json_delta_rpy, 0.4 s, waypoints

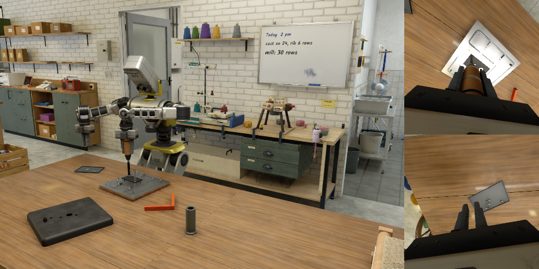R 371 -240 142, 1 0 -100, -17 98 0, 14. L 426 172 177, -1 0 -100, -36 93 1, 35. Base. Camera 1592 1381 666, -82 -52 -24, -54 84 0

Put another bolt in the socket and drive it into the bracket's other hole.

{"right": {"position": {"x": 0.3, "y": 0.3, "z": 0.3}}, "left": {"position": {"x": -3.7, "y": -0.4, "z": 0.9}, "rotation": {"roll": 0.1, "pitch": -0.6, "yaw": 0.0}, "grip": 0.00}}
